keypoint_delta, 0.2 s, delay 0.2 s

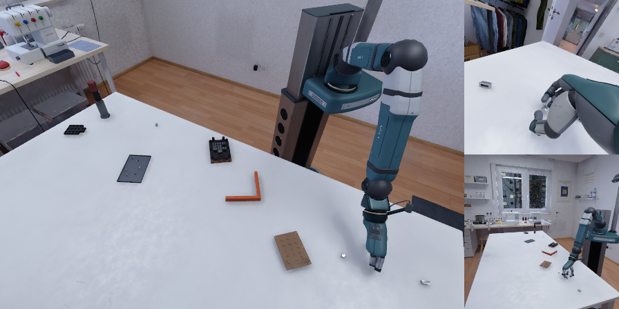R 468 766 302, 32 93 -20, -48 -3 -88, 12, tips 17 28 107, 17 66 108, 7 43 74. Base. Camera 780, 1 71 70, 100 -2 0

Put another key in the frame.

R518495489468511529481513533t500500500i500500500m500500500 B500500500
